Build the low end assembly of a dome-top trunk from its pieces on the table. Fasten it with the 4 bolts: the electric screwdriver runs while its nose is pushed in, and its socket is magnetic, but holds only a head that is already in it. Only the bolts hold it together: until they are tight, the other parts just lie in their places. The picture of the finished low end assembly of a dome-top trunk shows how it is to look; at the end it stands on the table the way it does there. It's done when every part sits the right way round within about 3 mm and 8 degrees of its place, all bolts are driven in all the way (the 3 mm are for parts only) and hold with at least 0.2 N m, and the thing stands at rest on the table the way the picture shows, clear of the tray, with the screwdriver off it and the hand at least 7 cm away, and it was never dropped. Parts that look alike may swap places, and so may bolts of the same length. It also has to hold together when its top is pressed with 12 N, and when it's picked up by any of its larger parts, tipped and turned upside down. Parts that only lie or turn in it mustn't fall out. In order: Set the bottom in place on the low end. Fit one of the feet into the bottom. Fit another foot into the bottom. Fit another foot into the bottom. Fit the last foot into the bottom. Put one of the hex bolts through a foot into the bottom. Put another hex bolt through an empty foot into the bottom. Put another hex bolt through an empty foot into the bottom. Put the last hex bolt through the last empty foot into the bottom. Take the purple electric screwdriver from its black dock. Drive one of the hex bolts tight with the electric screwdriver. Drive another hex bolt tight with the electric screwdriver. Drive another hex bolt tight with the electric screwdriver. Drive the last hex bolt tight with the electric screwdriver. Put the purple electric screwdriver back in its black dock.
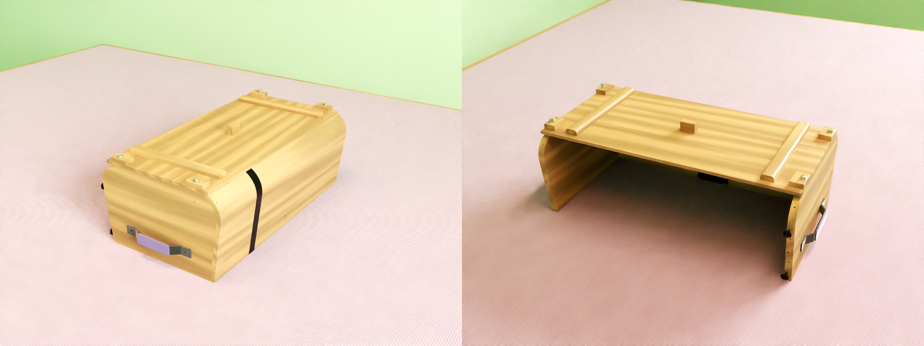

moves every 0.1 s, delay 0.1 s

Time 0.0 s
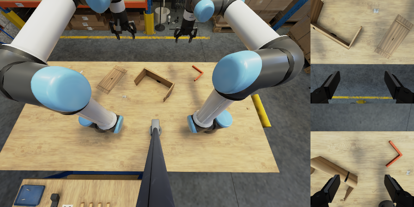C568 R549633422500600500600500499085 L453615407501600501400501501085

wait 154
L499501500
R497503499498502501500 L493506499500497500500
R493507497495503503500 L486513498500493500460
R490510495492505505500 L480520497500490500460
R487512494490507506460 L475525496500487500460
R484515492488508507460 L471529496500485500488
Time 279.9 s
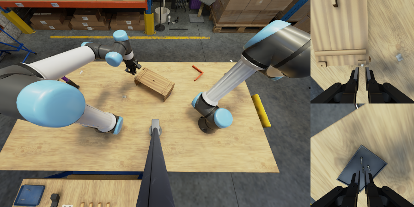C568 R685700402496600502454500411010 L457669383508600495442500419013

R497504502
R497504502
R496504502
R497504502
R497504501500501500500
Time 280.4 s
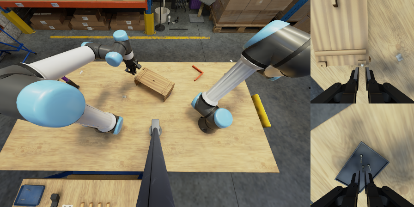C568 R684702403496600502454500411010 L457669383508600495442500419013

R498504501
R498503501
R499504500
R499503500
R500503500
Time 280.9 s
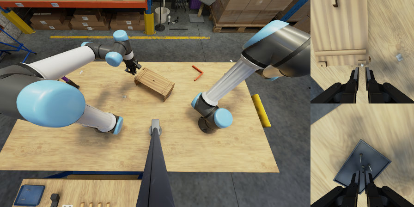C568 R683704404496600502453500412010 L457669383508600495442500419013

R500502500
R500502500
hold
R500502500
R500502500
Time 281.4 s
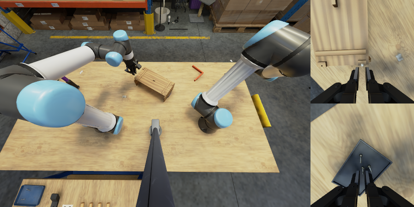C568 R683705404496600502453500412010 L457669383508600495442500419013

R500502500
R500502500
R500503500
R500500500
hold
hold
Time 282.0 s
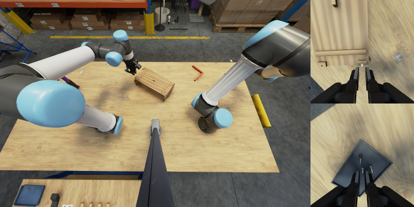C568 R683706404496600502453500412010 L457669383508600495442500419013

hold
hold
hold
hold
hold
hold
hold
hold
hold
hold
hold
hold
hold
hold
hold
hold
R500500500500500500495
R500500500500500500495
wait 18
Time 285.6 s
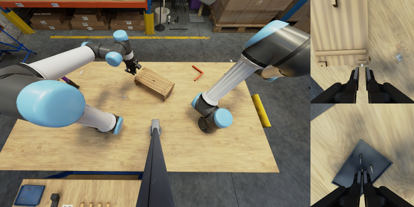C568 R683706404496600502453500412002 L457669383508600495442500419013

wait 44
R500498500 L502499501
R500491500 L507498503
R499485501500499500500 L512496507
R494483501501496501500 L518494511
R485484501503492503500 L524492515500500500503
R474486501505486505500 L530490517
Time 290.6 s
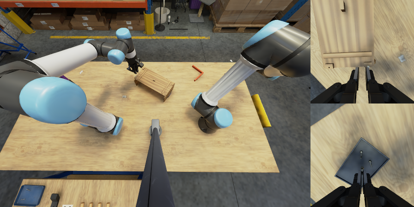C568 R681701404496600503455501410002 L462667386508600495442500419013

R466488501507480506500 L533489518
R460489502509477507500 L535488518500500500496
R458490502510476507500 L535489517
R458490502511475507500 L534491517501500499500
R457490502512476506500 L533491518
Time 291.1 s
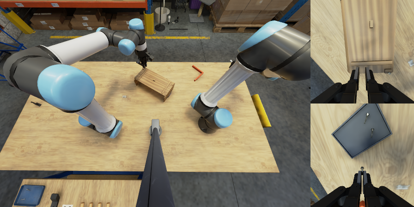C568 R663694405483598513490511401002 L480661395507600495442499419012

R457490501513476505500 L532488518
R458490501514477505500 L531487518
R458489502515477505500 L532488518
R458490504516477504500 L533490519
R458490505516477503500 L533491518
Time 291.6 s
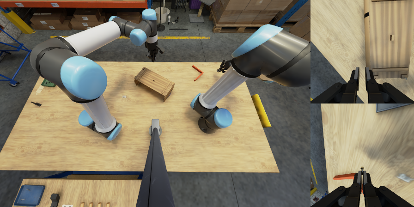C568 R640688406467591525531536412002 L498655405507600495442500419012

R458489505517478503500 L532491518
R456489504518479502500 L531490516
R456491504519480502500 L528491514
R457490505520480501500 L526493513
R457490504520480501500 L524496512501500500500
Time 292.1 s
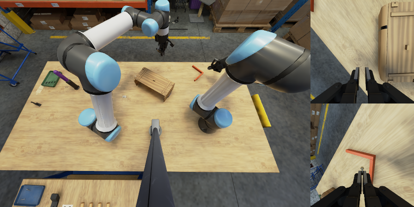C568 R616683408452580536559560446002 L515650414507600495442500419012

R457489502521481500500 L523497510
R458489500521482500500 L521500506
R459489501521483499500 L515504502
R458489502523484499500 L510507499
R458490502523485499500 L507508497
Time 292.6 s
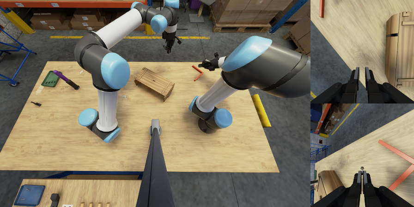C568 R593677409439565545571570495002 L526649418507600496442501419012

R458490503523485498500 L506509496
R456488503524486498500 L505509495
R457488503525487498500 L504507496
R457490502525488497500 L502504498
R458492502525489497500
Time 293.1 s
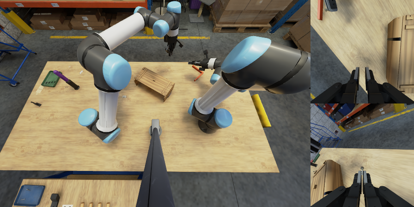C568 R570671411429548552570557543002 L530653416507600496442501419012

R458491502526490497500
R458491502526491497500
R459491501525492498500
R464492501523493498500
R472494501519495499500
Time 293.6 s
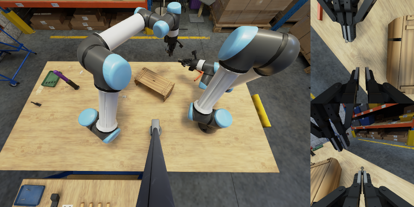C568 R548665412423529556563524574002 L530654416507600496442501419012

R479496501515496500500
R484497501512497500500
R488497502509498499500
hold
R499500501
